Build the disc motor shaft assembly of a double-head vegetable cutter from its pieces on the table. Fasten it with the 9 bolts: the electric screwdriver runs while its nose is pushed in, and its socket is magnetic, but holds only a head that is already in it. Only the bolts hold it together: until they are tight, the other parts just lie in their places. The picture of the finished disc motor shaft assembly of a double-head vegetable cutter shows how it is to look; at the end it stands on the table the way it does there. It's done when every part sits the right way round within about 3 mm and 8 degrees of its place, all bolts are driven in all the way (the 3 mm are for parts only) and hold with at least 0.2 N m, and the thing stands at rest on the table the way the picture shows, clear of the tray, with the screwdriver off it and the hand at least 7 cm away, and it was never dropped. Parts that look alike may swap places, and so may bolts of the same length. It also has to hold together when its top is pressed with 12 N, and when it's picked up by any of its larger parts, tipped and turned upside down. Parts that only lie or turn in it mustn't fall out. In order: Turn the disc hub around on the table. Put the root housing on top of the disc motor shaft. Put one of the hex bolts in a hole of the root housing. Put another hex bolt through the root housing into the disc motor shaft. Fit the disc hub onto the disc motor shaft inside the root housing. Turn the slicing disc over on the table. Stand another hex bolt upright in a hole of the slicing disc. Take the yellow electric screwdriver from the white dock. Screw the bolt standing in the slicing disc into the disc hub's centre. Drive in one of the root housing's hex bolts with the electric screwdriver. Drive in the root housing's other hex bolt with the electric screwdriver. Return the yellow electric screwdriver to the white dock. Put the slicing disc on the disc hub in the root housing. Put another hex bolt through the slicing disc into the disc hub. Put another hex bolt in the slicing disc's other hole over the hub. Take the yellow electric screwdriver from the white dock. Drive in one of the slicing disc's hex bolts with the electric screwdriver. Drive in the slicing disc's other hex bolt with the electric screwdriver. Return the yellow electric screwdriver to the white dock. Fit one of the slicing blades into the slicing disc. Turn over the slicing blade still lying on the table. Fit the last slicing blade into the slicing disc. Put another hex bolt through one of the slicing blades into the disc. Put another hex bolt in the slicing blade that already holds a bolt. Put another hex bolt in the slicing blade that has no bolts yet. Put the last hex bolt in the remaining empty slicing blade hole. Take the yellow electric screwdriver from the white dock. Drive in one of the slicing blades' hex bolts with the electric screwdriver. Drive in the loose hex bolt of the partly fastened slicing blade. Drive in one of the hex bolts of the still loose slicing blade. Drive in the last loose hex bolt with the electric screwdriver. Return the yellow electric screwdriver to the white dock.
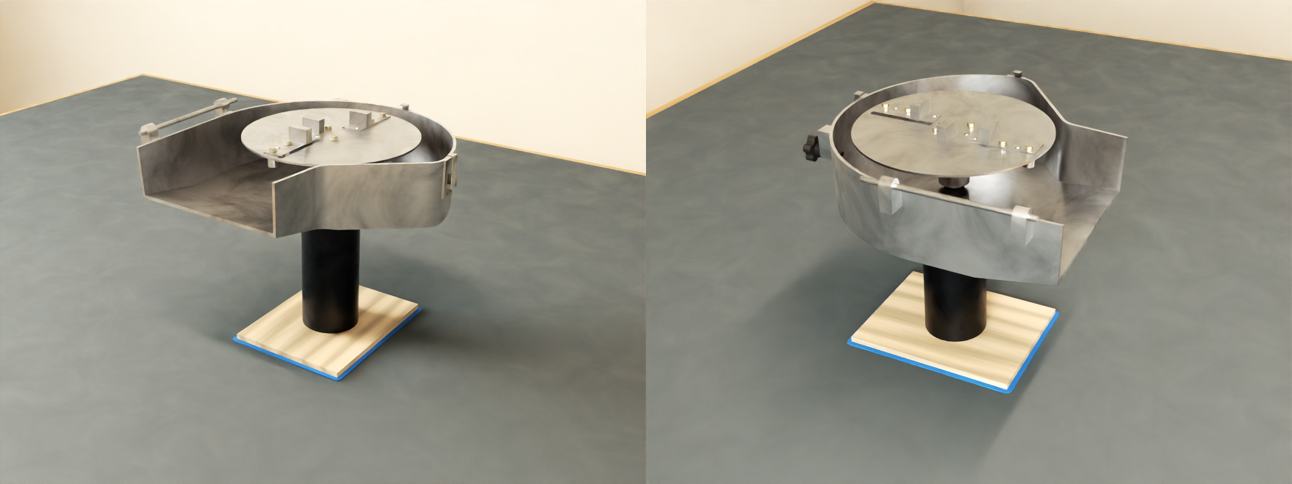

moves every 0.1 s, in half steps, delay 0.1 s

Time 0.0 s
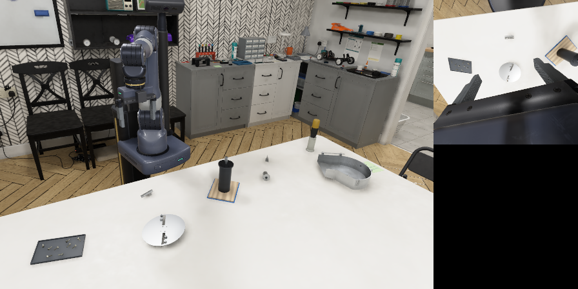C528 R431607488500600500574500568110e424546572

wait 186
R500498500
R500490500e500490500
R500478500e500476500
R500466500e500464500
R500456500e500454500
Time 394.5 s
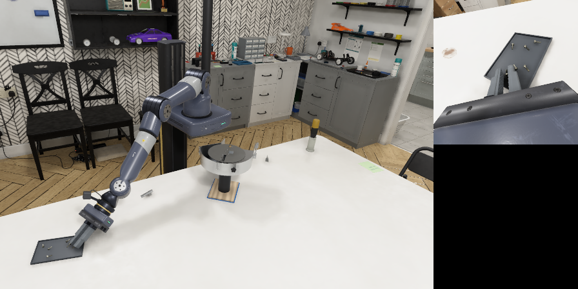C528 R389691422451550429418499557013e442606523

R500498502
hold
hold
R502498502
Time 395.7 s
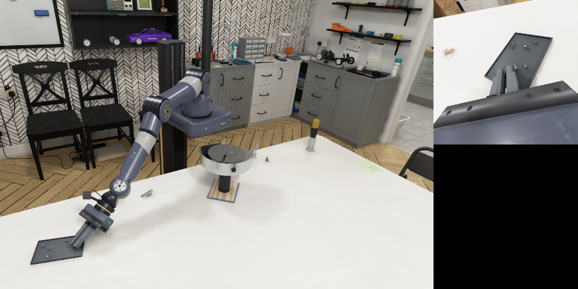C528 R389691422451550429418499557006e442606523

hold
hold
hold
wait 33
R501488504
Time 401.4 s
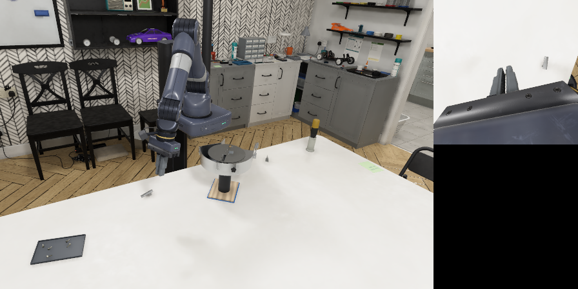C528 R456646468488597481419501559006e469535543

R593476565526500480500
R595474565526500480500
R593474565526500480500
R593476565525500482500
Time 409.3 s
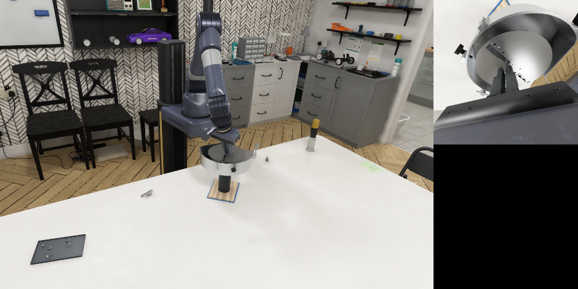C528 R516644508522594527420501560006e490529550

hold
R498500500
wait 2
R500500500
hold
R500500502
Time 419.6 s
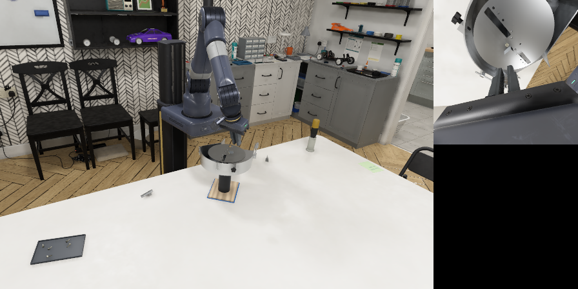C528 R525635513522594527420501560010e493524558

hold
R500496502
hold
hold
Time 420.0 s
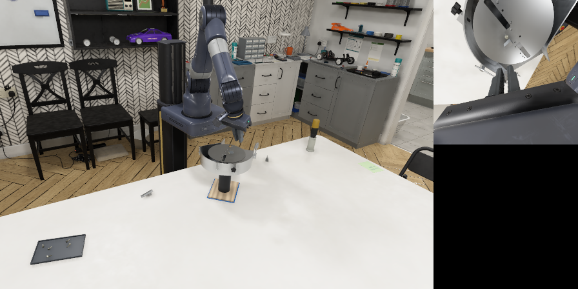C528 R526632514522594527420501560010e493523560

hold
B500499500
B499496500
B498490500
B497483500
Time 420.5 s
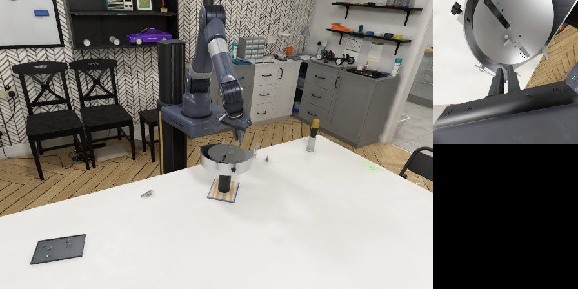C528 R526632514522594527420501560010e492523559

B496477500
B494472500
B493467500
B492461500
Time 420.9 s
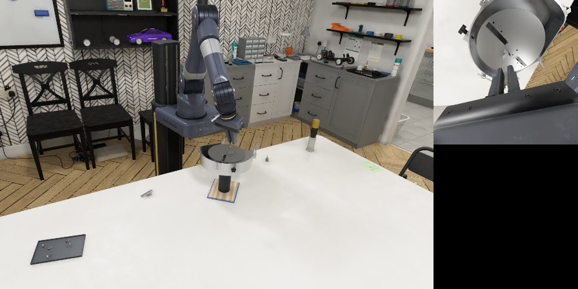C528 R518632509522594527420501560010e484523554

R498500498 B492456500
B491452500
B490447500
B488443500
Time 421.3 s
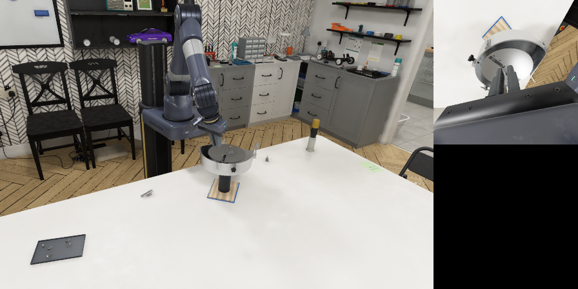C528 R501633499522594527420501560010e468523544

B488440499
B487436499
B487433500
B487433500
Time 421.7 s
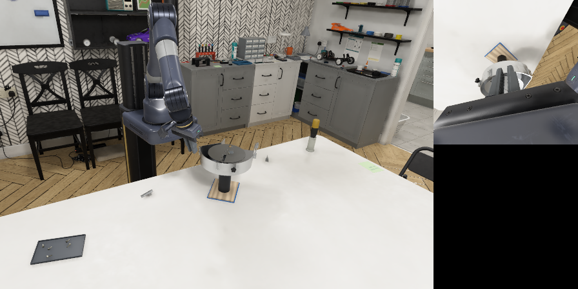C528 R478633485522594527420501560010e444523531

B487430500
B486428500
B486428500
B486430500
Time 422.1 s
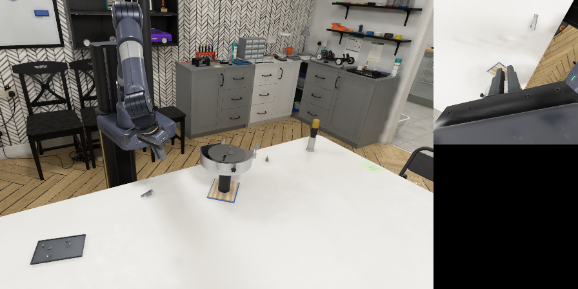C528 R451633469522594527420501560010e418523514

B486430500
B486430500
B487432500
B487434499
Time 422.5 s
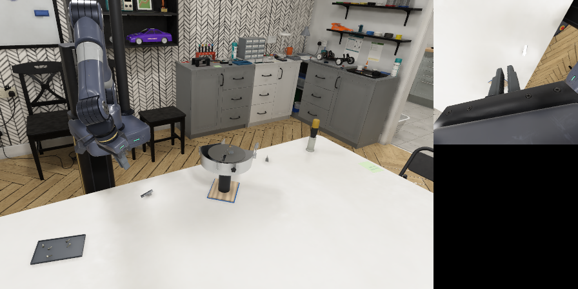C528 R424633453522594527420501560010e390523498

B487436499
B488439500
B489442500
B490447500
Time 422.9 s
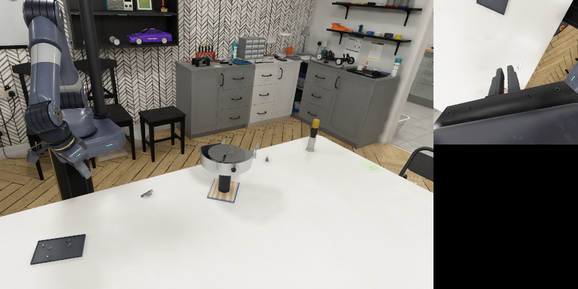C528 R399633438522594527420501560010e366523483

B490450500
B491454500
B492460500
B493465500
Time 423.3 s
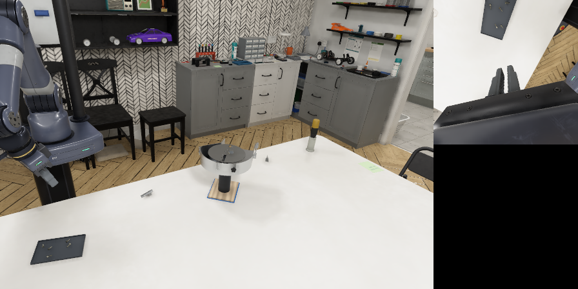C528 R379633426522594527420501560010e346523472

B494470500
B496476500
B497482500
B497488500
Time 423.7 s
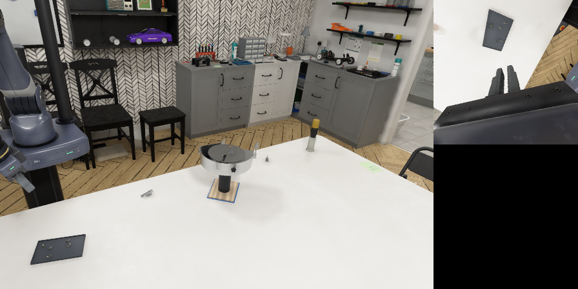C528 R368633419522594527420501560010e335523465

B498494500
hold
hold
hold
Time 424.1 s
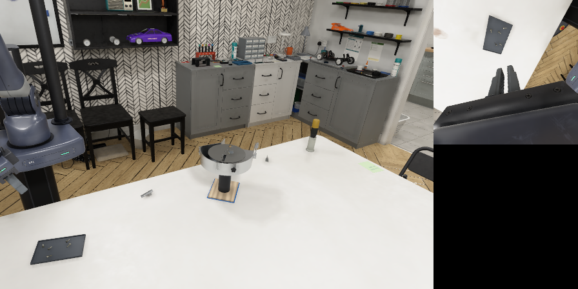C528 R365633418522594527420501560010e332523463

hold
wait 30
R498504500500502502508
R500520502505514511500
R500538502509526521500
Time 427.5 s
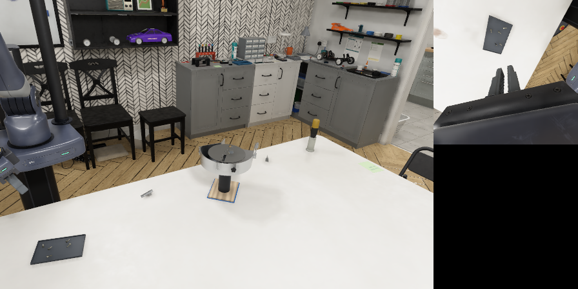C528 R365633418521594527421501561014e332523463

R500548502515538529500
R498552500519548537500
R498548500517550541500
R498546502517552541500
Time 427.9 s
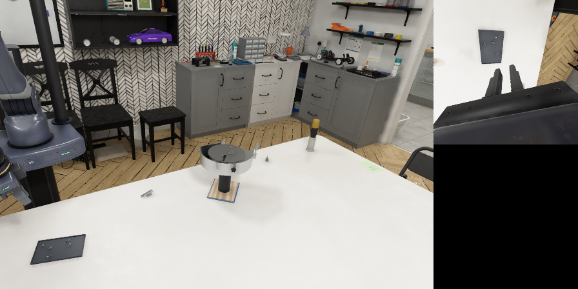C528 R365643418510594533442479579018e337529456

R500542502517552541500
R500538502519550541500
R501536504519552541500
R501534506517552541500
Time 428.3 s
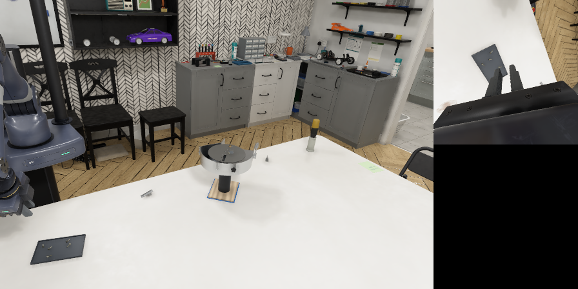C528 R365652418495589545487455588018e344540447

R501534506517550541500
R501534506519552541500
R503534505519552539500
R503534505519552541500
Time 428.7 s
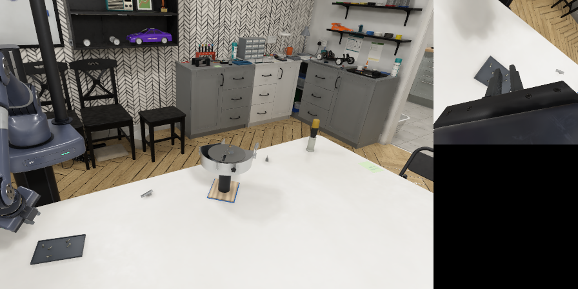C528 R366660419490579560535447577018e348554438

R505534505517552541500
R505532505517550539500
R505534505519552541500
R507538503519552541500
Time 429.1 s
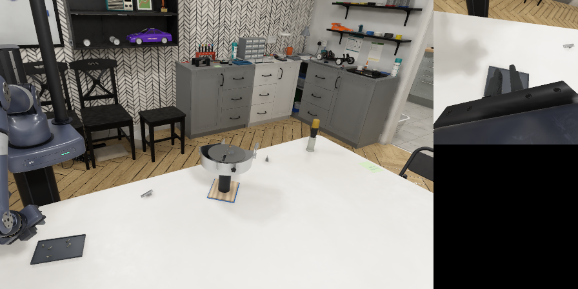C528 R367668420493567574576455548018e348568432

R507540503517550539500
R507546503517552541500
R506552501517552539500
R506556501516548535500
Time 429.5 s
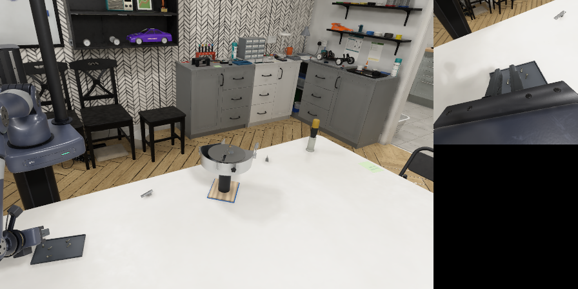C528 R369677420505556583597479508018e346583426

R504550501512532524500
R502540502507516513500
R500522502501506506500
hold
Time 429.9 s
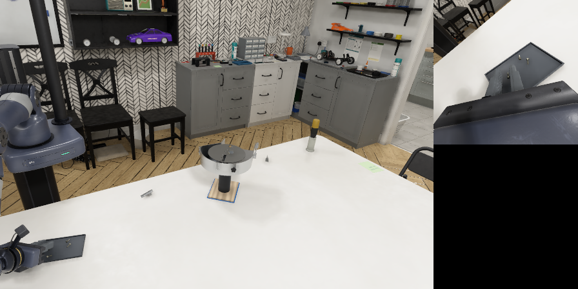C528 R370688420516550585598499482018e343596424

hold
hold
hold
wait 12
R498498500500500500494
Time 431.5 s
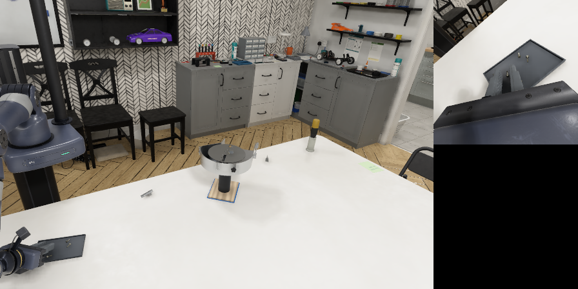C528 R370689420516550585598500481018e343597424

R498498502
R500500502500500498500
R500504502
R498506502
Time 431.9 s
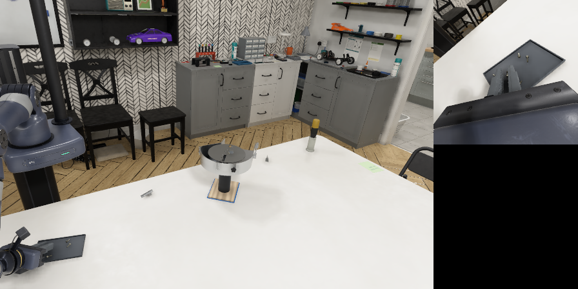C528 R370689420517550585598499481012e343597424

R498506502
R500504502
R500502502
R500502502
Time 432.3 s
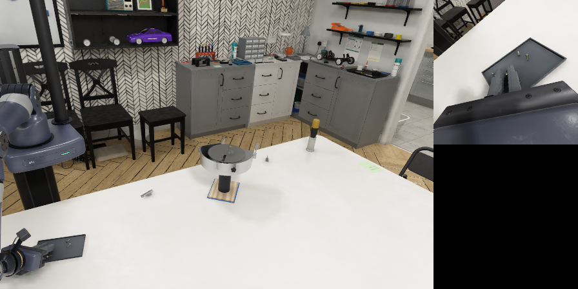C528 R370690420517550585598499481012e343598424

R498504502
hold
R498498502
hold
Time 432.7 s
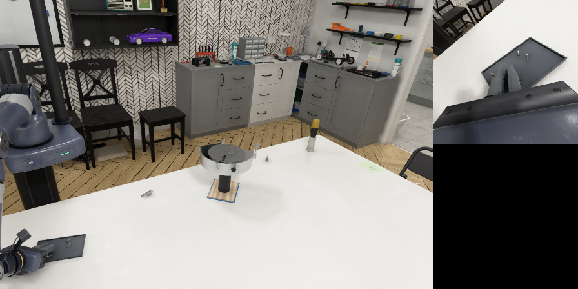C528 R370691420517550585598499481012e343599424

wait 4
R498498500500500500488
hold
hold
hold
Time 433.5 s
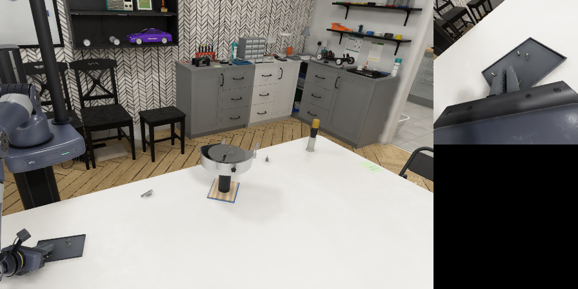C528 R370691420517550585598499481007e343599424

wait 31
R500496502
R500478502
R500456502496500501500
R498432502490500502500
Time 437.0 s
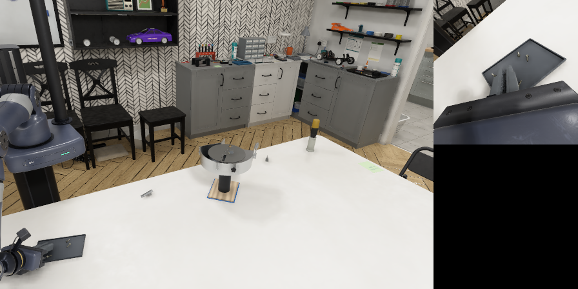C528 R370689420517550585598499481006e343597424

R493414504484500504500
R485404499478500503500
R479402497474500504500
R471402498473500506500
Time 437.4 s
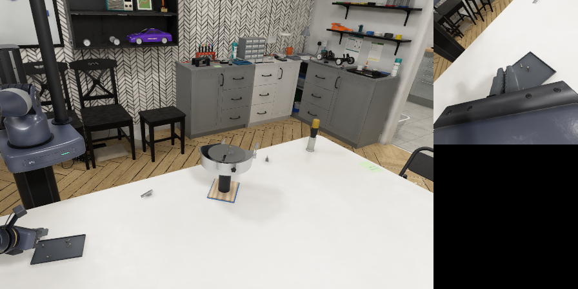C528 R369672420516560578598499481006e342573428

R461402499471498507500
R457406499471498507500
R457406499471500507500
R457410501475500506500
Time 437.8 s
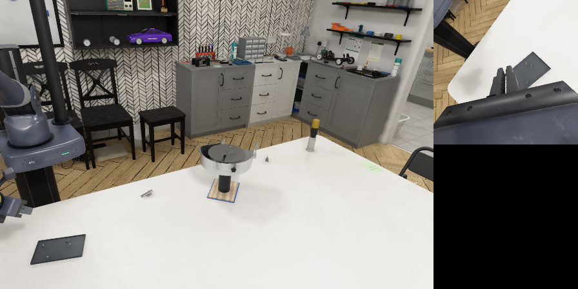C528 R361651420513576563598499482006e337546440

R462416503480500504500
R474434502488500503500
R484450500492500502500
R492474500
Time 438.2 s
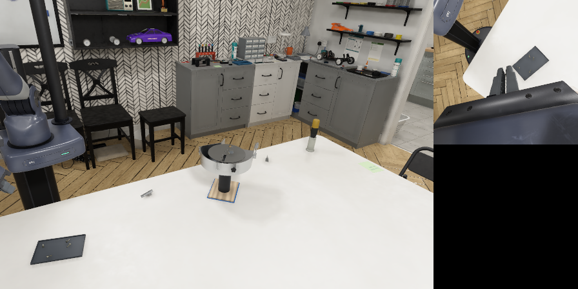C528 R353633420511586550598499481006e331530453

R498492500
hold
hold
hold
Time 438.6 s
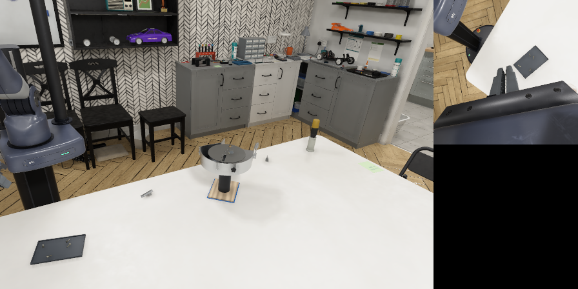C528 R353630420510586549598499481006e330528455

hold
B501503500
B501508500
B502514500
B504520500
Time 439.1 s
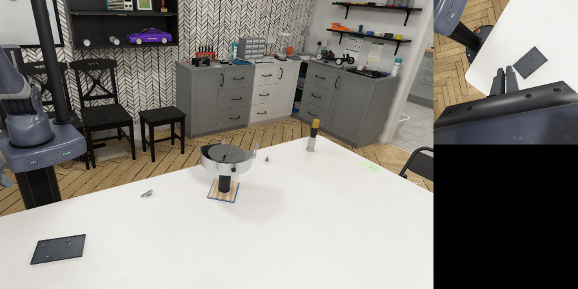C528 R354630421510586549598499481006e331528456

B505526500
B506531500
B507537500
B508543500
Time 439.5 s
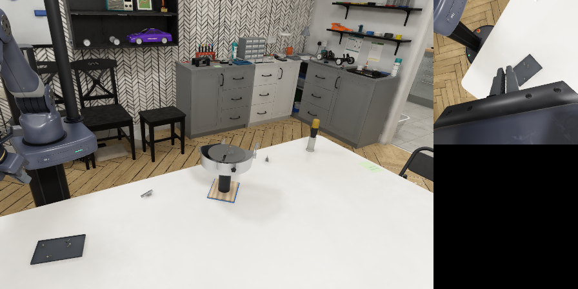C528 R365630427510586549598499481006e341528462

B509548501
B510552501
B511555500
B511560500
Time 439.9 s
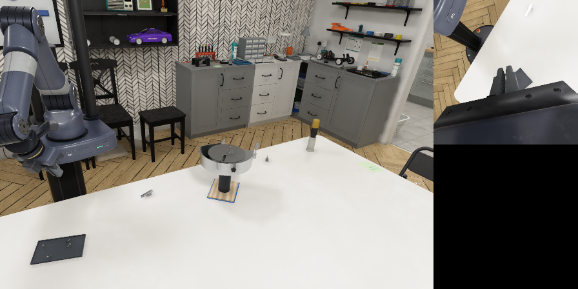C528 R384630438510586549598499482006e359528473

B511562500
B512566500
B513567500
B514570500
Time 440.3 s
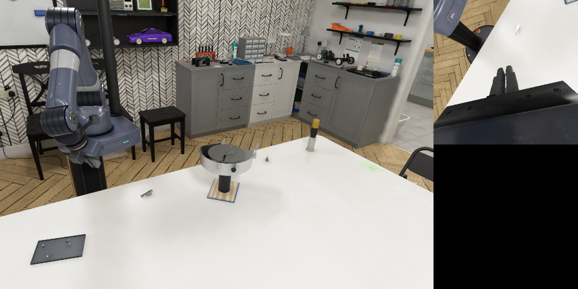C528 R408630453510586549598499482006e382528487

B514571501
B514572501
B513572500
B513571500
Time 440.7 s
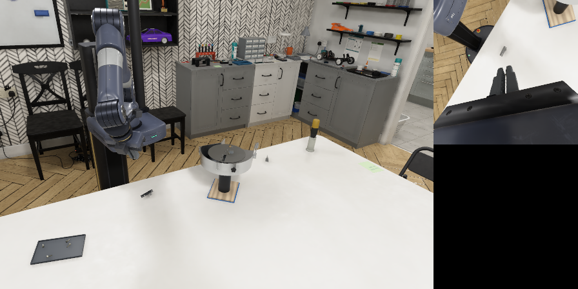C528 R436630470510586549598499482006e410528504

B513570500
B513570501
B513568501
B512564500
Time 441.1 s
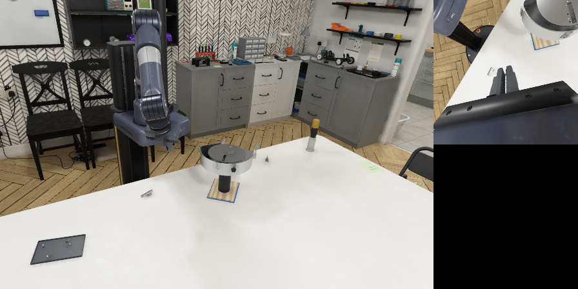C528 R463630487510586549598499482006e437528520

B511561500
B511558500
B511555500
B510550500
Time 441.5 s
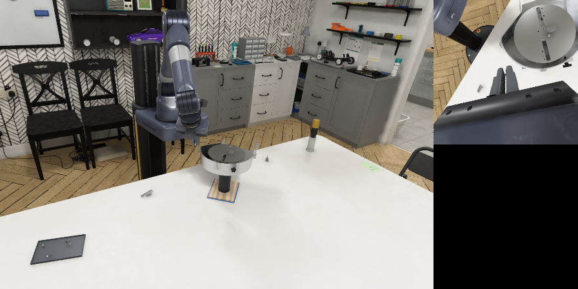C528 R486630501510586549598499482006e460528535

B509546500
B507541500
B506536501
B506530501
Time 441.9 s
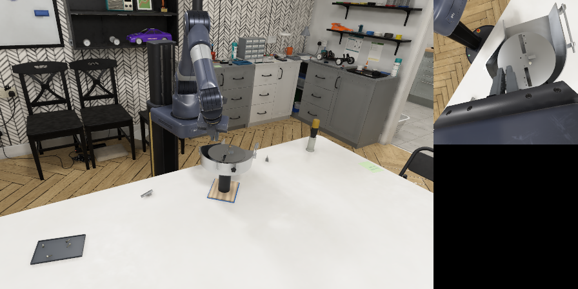C528 R503630511510586549598499482006e478528546

B505524500
B504519500
B502513500
B501507500
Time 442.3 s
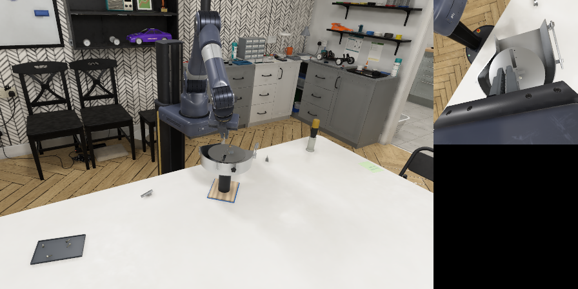C528 R512630516510586549598499482006e488528552

hold
hold
hold
hold
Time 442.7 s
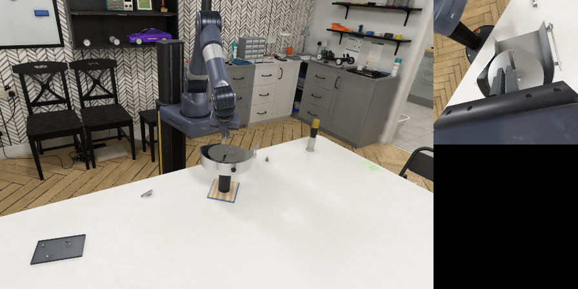C528 R512630517510586549598499482006e489528553

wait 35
R498500502496498501500
R499508506480494500500
R500514510462490503500
R498514509453488502500
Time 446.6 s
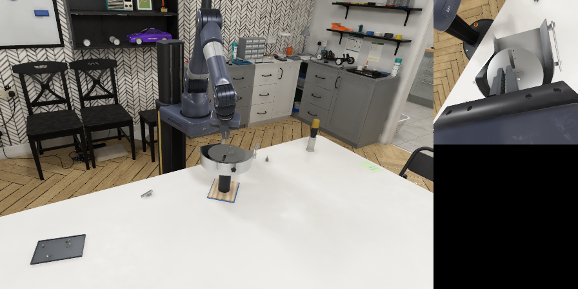C528 R512631518508591540599498485006e489526555

R498512502451488503500
R498510500451488503500
R498510500453488502500
R498514498451488503500
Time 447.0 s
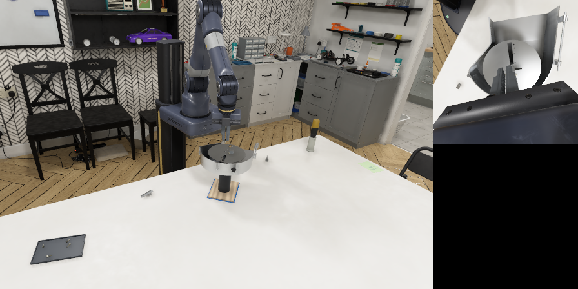C528 R512634518504600506600496496006e489518569

R499516494451488503500
R498518492455488502500
R498520492462490503500
R500524498478494501500
